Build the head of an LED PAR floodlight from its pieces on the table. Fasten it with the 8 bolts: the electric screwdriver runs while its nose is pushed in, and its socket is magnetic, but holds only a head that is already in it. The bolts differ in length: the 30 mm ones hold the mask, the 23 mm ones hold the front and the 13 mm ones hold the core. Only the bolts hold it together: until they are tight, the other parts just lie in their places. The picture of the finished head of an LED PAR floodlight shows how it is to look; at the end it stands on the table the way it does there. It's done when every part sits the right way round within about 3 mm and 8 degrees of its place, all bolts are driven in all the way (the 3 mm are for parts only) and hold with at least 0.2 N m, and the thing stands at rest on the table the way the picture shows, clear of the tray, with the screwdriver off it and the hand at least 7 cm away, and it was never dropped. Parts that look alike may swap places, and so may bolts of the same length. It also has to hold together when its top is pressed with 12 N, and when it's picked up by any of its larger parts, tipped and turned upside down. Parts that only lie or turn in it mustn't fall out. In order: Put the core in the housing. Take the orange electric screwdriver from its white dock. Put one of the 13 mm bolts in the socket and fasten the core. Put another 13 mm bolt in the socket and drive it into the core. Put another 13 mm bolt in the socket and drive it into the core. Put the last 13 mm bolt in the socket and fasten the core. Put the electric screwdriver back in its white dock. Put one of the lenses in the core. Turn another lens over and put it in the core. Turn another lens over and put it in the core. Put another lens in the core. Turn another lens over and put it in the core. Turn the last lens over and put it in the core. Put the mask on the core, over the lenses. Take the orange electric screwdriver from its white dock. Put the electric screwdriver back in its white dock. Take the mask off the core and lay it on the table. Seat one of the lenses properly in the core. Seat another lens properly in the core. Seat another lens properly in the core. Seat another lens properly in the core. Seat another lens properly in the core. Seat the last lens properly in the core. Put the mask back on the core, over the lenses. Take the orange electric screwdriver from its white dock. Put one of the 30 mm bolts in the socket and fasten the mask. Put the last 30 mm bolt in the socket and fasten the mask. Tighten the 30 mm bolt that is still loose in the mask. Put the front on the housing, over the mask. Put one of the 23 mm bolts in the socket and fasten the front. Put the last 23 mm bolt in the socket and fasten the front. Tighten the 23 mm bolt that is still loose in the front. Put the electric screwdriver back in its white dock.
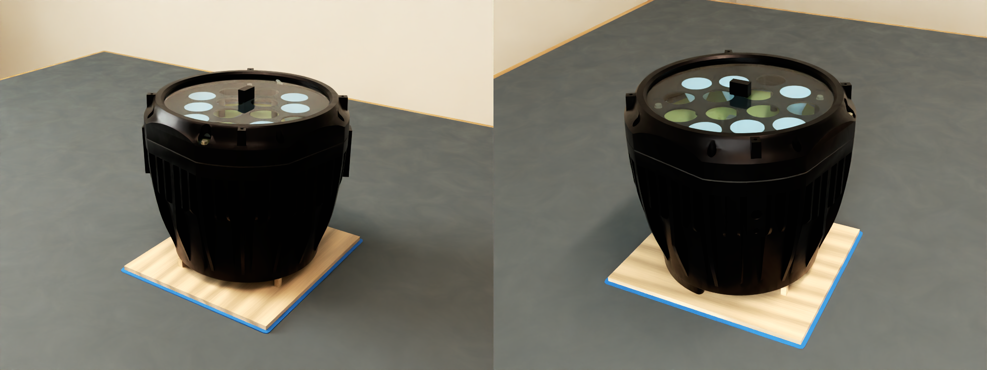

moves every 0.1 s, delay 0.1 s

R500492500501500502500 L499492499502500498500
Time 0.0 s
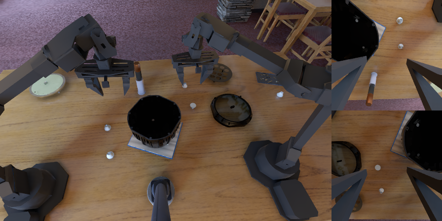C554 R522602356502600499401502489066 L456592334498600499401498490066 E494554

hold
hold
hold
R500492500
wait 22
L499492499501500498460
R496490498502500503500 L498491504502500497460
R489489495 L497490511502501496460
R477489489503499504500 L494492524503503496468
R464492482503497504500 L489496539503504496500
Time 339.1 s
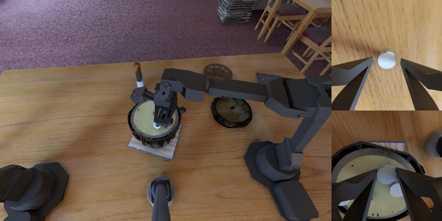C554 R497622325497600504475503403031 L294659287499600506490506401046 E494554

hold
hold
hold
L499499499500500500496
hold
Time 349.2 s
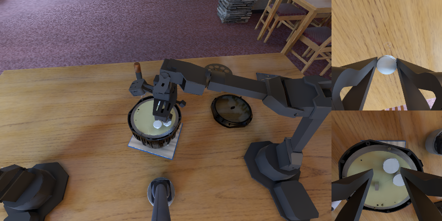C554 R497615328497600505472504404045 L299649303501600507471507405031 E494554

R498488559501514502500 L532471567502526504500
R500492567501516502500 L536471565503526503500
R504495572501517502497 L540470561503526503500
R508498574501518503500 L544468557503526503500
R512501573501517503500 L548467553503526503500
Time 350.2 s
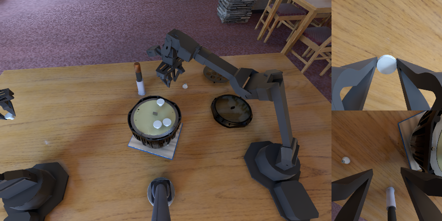C554 R504622378500600505437504423046 L336634344506600506416508447031 E494554

R526524561502514503500 L565471530504526501500
R529525560502514503500 L563472531503525501500
R530523557503513502500 L558472535502523500500
R529521553503512502500 L555471541502522500500
R529523547502511502500 L557471545502521500500
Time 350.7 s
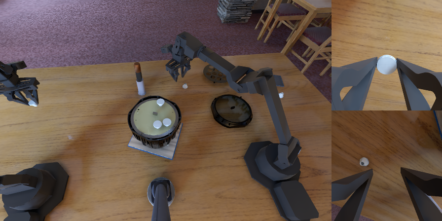C554 R517636402501600505423504436046 L363625356508600504402509482031 E494554

R528528541502510501500 L562468548503522500500
R524530533501508501500 L567468546503522500500
R519530524 L568470542503521500500
R512527514501503501500 L568473534503520499500
R506522508 L568475527503519499500
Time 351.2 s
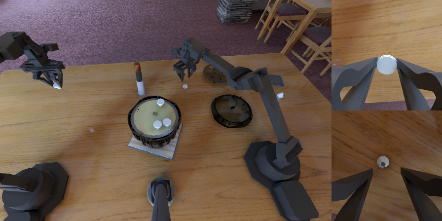C554 R525649414502600505417504444046 L385617371509600502401509508031 E494554

R502514504 L570477520503519499500
R501508502 L574478515503519499500
L576480510502519499500
L576482506502518499500
R500494503 L575483500502518499500
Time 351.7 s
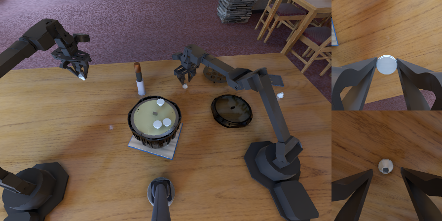C554 R526656414502600505417504444046 L413611378510599500406509533031 E494554

L575483495503518499500
L573483489503518499500
L572483485503518498500
L570484480503517498500
L569485476503517498500
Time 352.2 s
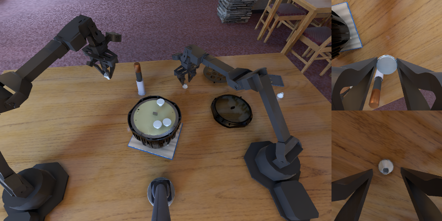C554 R526656414502600505417504444046 L441608375510599498417509555031 E494554

L568486470502517498500
L568487465502518498500
L565488461502517498500
L561489458502517498500
L554494457502516498500
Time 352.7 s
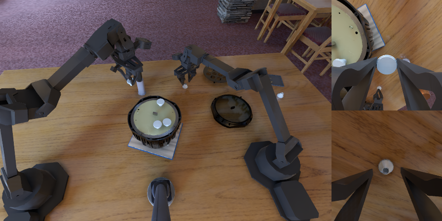C554 R526656414502600505417504444046 L466607362509599496432509573031 E494554

L547499459501514499500
L536504466501510499500
L525507473501507499500
L515508482
L507511490501501499500
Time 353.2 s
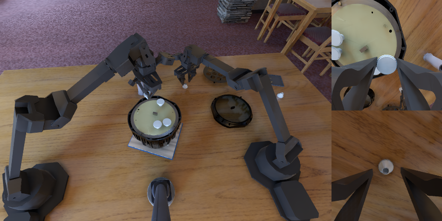C554 R526656414502600505417504444046 L483613348507600493445509583031 E494554

L502503494
L500494496
L500488497
hold
hold
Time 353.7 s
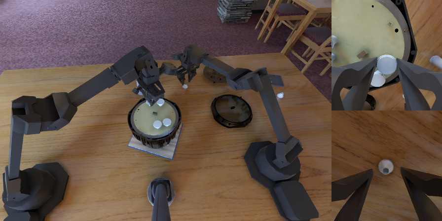C554 R526656414502600505417504444046 L483619347506600492445509583031 E494554

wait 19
R500493503 L500482497
R500496504 L501485496
R500500504 L502488496
R501504504 L503490496
R501507505 L504490496
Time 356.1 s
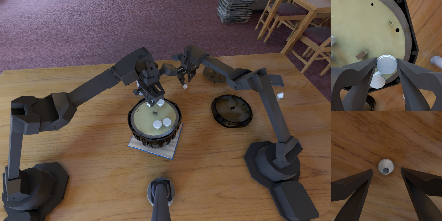C554 R526657415502600505417504444046 L484620347506600492445509583031 E494554

R501509505 L504488496
R501510505 L503487496
R501506504
hold
hold
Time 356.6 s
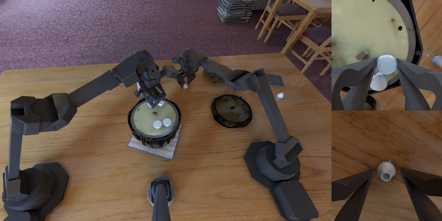C554 R526663415502600505417504444046 L484621347506600493445509583031 E494554

hold
R501494503501500501496
hold
hold
R501494503501500501496
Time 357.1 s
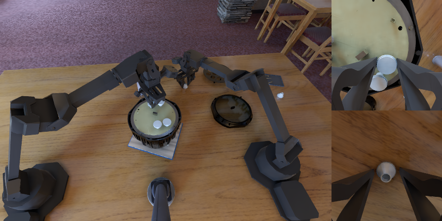C554 R526663415502600505417504444042 L484621347506600493445509583031 E494554

hold
R501494503501500501496
hold
R501494503501500501496
hold
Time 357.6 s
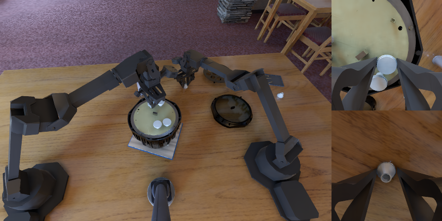C554 R526663415502600505417504444031 L484621347506600493445509583031 E494554

R501494503501500501496
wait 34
L501485497502500497514
hold
hold
hold
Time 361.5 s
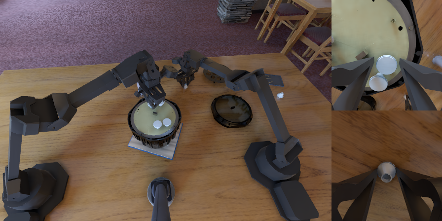C554 R526663415502600505417504444031 L484621347506600493445509583045 E494554

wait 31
R500492503
R499480505503501502500 L502485498
R496467506504500504500 L503485499502500498500
R492457504504500506500 L503482499
R485448502502499511500 L503477500502500497500
R474442498500498518500 L502474501501499496500
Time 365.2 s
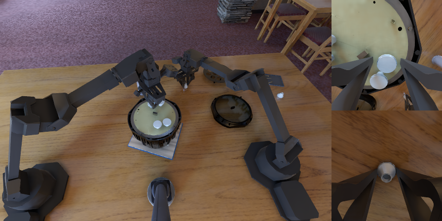C554 R526661414501600504417503444031 L484620346506600493445509583045 E494554

R463440493497496525500 L501469503499496494500
R453437487494495532500 L503463506497491489500
R446433482492495538500 L504460510494485484504
R442426480492495542500 L506464514489478479500
R442420482493495544500 L509470517484473476500
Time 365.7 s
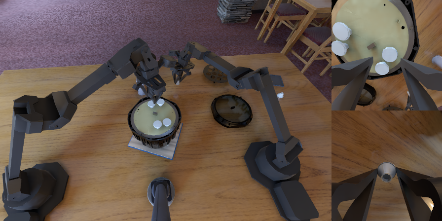C554 R508647407464593489427465441031 L486611348518597487436522574049 E494554

R445410483493496546500 L510468519481469473497
R449402485493497547500 L509464520479467473500
R456395489494498547500 L507458522478466473500
R463392493496500545500 L505454524477466473500
R472392496497501543500 L502448529475464472500
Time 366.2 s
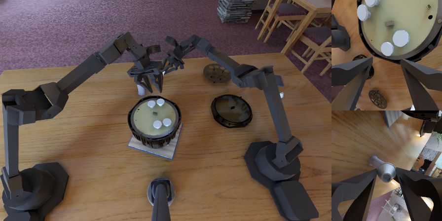C554 R489622400422557475462424447031 L491605356555580476425560528046 E494554

R480392498497502542500 L499444534474463472500
R488390499497502541500 L494442538473463472500
R496390501498503540500 L489442539473465473500
R503396503499504536500 L483442540474467474500
R508406503499504531500 L478442541474468475500
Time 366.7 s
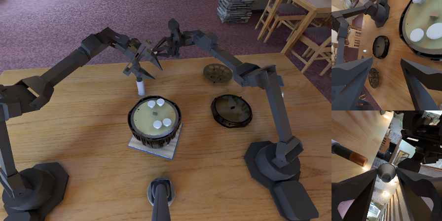C554 R482593400404511474502411455031 L490592371586549485449579466046 E494554

R510422501500504524500 L473442542474469475500
R510437499502503518500 L469444543473470475500
R509451497 L464446545473471474500
L460451546474472474500
L463461545476474477500
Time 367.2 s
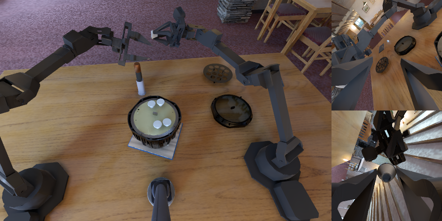C554 R483580402403492477517411458031 L479580390598520510495565424046 E494554

L470471541479478480500
L486474529485485485500
L500474517492491489500
L509479509497496492500
L512480503500498494500
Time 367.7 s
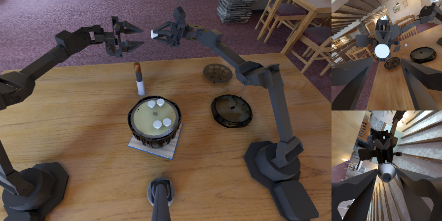C554 R483579402403492477517411458031 L473575402596508528521545413046 E494554

hold
L507483496
hold
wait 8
L504485498
L509485499
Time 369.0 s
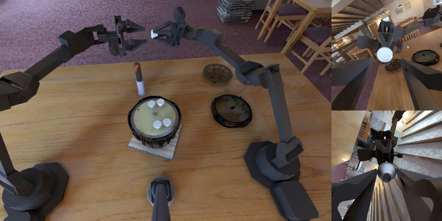C554 R483579402403492477517411458031 L475574403596506529523544413046 E494554

L515485500
L519484500
L520484499
L519484499
L516485499
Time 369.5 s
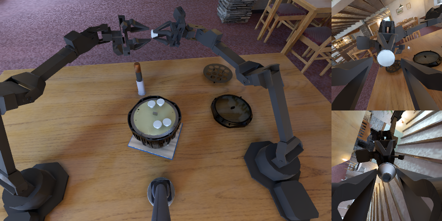C554 R483579402403492477517411458031 L480574405596505529524543413046 E494554

hold
L506485497503500498496
hold
L501484497502500498496
hold
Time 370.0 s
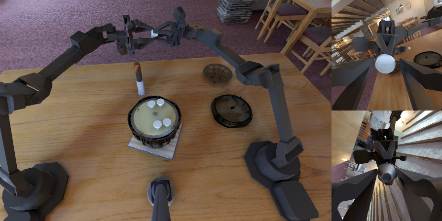C554 R483579402403492477517411458031 L483574405596505529524543413042 E494554

L502484496502501498496
hold
L501485496502501498496
hold
R507472496 L502485495502501498496
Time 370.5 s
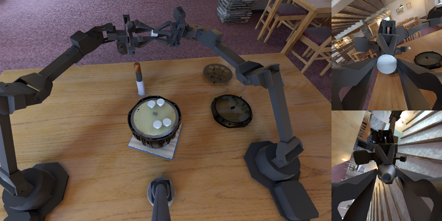C554 R483579402403492477518411458031 L483574406596505529524543413032 E494554

hold
hold
hold
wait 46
R507473496504501504515
hold
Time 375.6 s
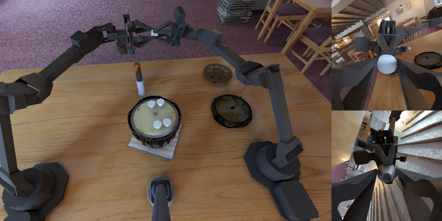C554 R483579402403492477518411458031 L484574406596505529524543413031 E494554

hold
hold
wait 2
R509474496
R512476497503500503500
R519479500503500502500 L498484494503500499500
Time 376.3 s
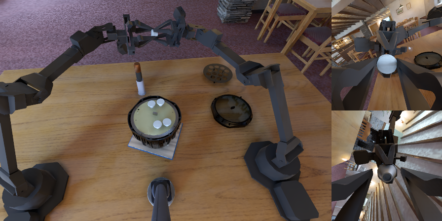C554 R483579402403491477518411458046 L484574406596505529524543413031 E494554

R528482504503501501500 L493479492504500499500
R539487510504504498500 L493479485507502501500
R549493517504507494500 L497479475512506504500
R557499522504510490500 L503477465518510508500
R561506526503512487500 L509479459523514511500
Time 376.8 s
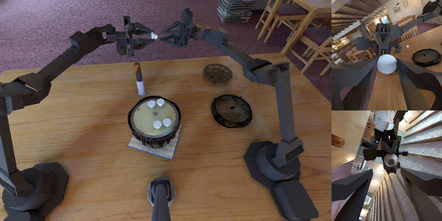C554 R495585407402499482508410458046 L483576402596509525517550415031 E494554

R564512526502513484500 L516484451528518514500
R566515523502514483500 L521491443531522517500
R567516519501514482500 L521495440534525519500
R568515516501514482500 L518499440535527520500
R568515513500513482500 L514501443536528520500
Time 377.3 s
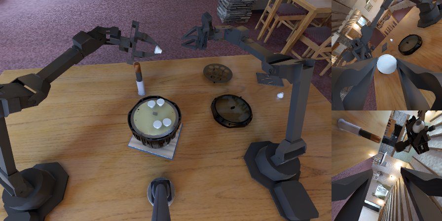C554 R517597417402521497481410461046 L490583387596527506483574434031 E494554

R569516510500513482500 L509503446535528519500
R570516506499513483500 L505503449534529519500
R570516502499512483500 L500504451534530519500
R570516497499512483500 L497502455532530519500
R570516492498512483500 L494500460530529518500
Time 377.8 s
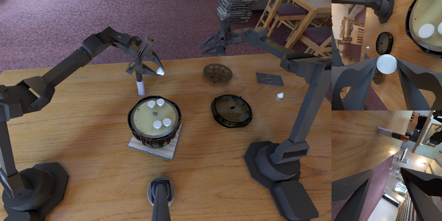C554 R546612421413548512451417473046 L493596367579560485439578489031 E494554

R569516488498512483500 L491498464528529517500
R569516486497511483500 L487499467527530518500
R571516485496511483500 L483501470527532519500
R576517486495512481500 L479501472527533521500
R578518489495513481500 L475500474525533522500
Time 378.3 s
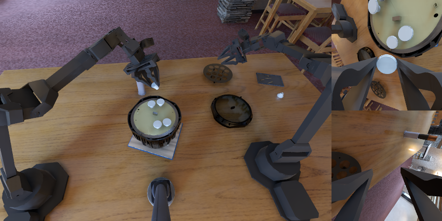C554 R570623416427567517431429487046 L488602356554582481426557536031 E494554

R578520494494513481500 L472497477524533523500
R576519497493513481500 L472497480521530522500
R574515497493513481500 L474499483517526520500
R575514496493513481500 L479502486513519515500
R576512496493513482500 L485506489509513510500
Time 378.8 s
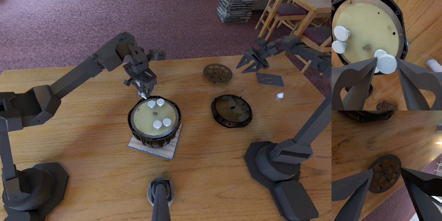C554 R600634413450585518415448508046 L479609348517598489438519576031 E494554

R578511495494513482500 L490507491
R578509493494513482500 L495506492
R576507490494513482500 L498502493
R575504488493514482500 L500497493503500497500
R574502485493514482500
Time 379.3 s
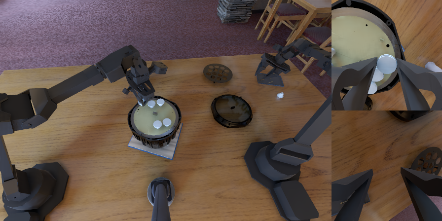C554 R631641408477597513408474530046 L476618346508599492442511581031 E494554

R575502482493514482500
R571504479494513483500
R565509478494512484500
R554514481495509487500
R540520484496507490500
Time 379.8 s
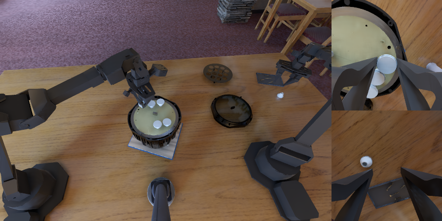C554 R657646400500600504412498547046 L476619345508599492442511581031 E494554

R527523489
R516522494
R509517498
R505511499
R504505500
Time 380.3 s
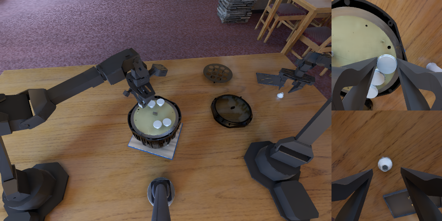C554 R663655397505600501413503550046 L476619345508599492442511581031 E494554

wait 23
R503496500
hold
hold
hold
hold
hold
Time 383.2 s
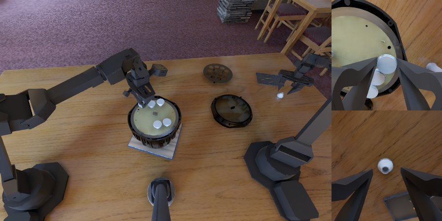C554 R663656397505600501413503550046 L476619345508599492442511581031 E494554

R503497500 L501484497
R504501499 L501485496
R504505499 L501487495
R505509499 L501487493
R504511499 L502487493
R502513501 L502487494
R500512502 L501487496
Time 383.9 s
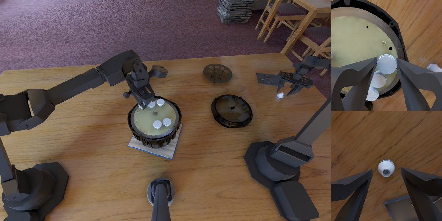C554 R664659396505600501414503550046 L476620344508599492442511581031 E494554

R500508502 L501486497
hold
hold
hold
R500497502501500499496
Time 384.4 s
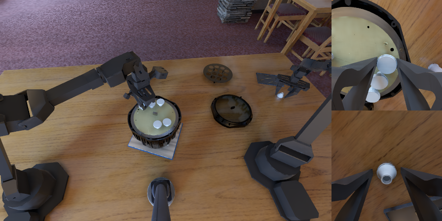C554 R664663396505600501414503550046 L476621344508599492442511581031 E494554

hold
R500496502501500499496
hold
R501496502501500499496
hold
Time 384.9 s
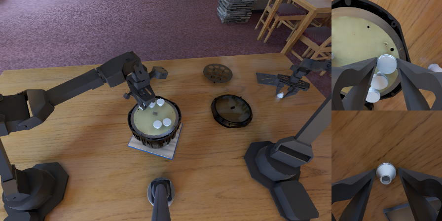C554 R664663396505600501414503550038 L476621344508599492442511581031 E494554

R502496501501501499496
hold
R502496501501501499496
hold
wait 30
L501485498502500497514
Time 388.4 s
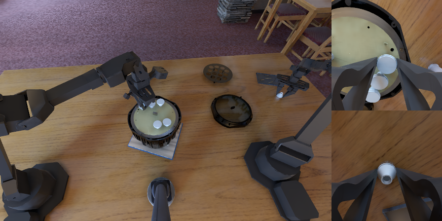C554 R663663397505600502414503550031 L476621344508599492442511581031 E494554

hold
hold
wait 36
R503492502 L501484499
R504482504503500498500 L502480499503500497500
R502472506504500498500 L503476499503500496500
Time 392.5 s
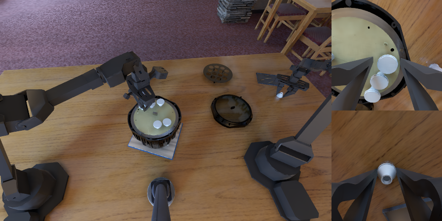C554 R663663396505600501414503550031 L476621344508599492442511581045 E494554

R496463509505500500500 L503472500
R487455513506501502500 L503471500
R473451517508501505500 L504472501501502495500
R457452520508500508500 L509472503500504491500
R444453520509499512500 L518472504498508485500
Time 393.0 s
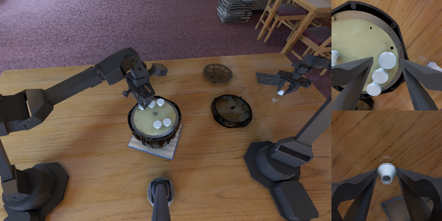C554 R660657397501600502414500552031 L476617344508599492443511581045 E494554

R436455519508499515500 L528473508498510477504
R432454517509499516500 L538470512497512467500
R431453514508499517500 L545466515498513460500
R430451512508498517500 L548462519499511455497
R430451508507497518500 L547457524501508453500
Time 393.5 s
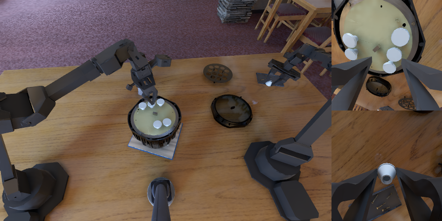C554 R636645402481598508416480550031 L487609345535592484462530588049 E494554

R430450505507496518500 L543450531503503451500
R431449502507495519500 L536444539505499452500
R432449498507495519500 L526441548507493453500
R431447494506494520500 L516442556508489456500
R428445489506493521500 L506446563509484458500
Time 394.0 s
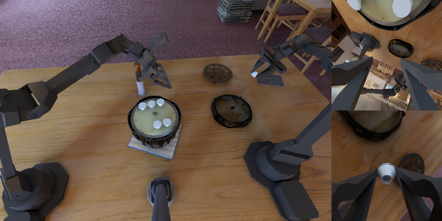C554 R610630403457590511422457545031 L504594357581556483492540591046 E494554

R426446488505491522500 L496457568508480463500
R427450491504490522500 L485470572507475468500
R429456495503489522500 L479483572506473475500
R429459500504489523500 L478494567504474482500
R427461503504489524500 L484498556502478487500
